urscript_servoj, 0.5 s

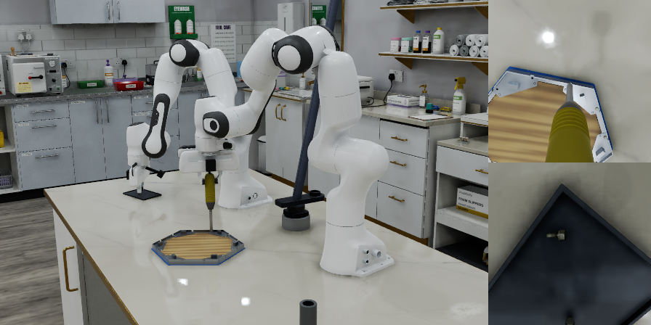R joints -63 22 13 148 -23 12 4, 361 -666 31, 0 0 -100, 54 84 0, 14. L joints -14 12 75 137 -16 40 -34, 296 -77 196, 0 -1 -100, -95 30 0, 34. Camera 1062 1658 707, -45 -86 -23, -89 46 -2
servoj([-1.0979, 0.3806, 0.2225, 2.5764, -0.3938, 0.2106, 0.0655]) # right
rq_move(212) # right
servoj([-0.2421, 0.2028, 1.3064, 2.3944, -0.2834, 0.7044, -0.5910]) # left
rq_move(146) # left

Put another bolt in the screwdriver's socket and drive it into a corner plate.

servoj([-1.1259, 0.3541, 0.2693, 2.5494, -0.3490, 0.2671, 0.0353]) # right
rq_move(225) # right
servoj([-0.2336, 0.2054, 1.2948, 2.4027, -0.2934, 0.6891, -0.5807]) # left
rq_move(169) # left
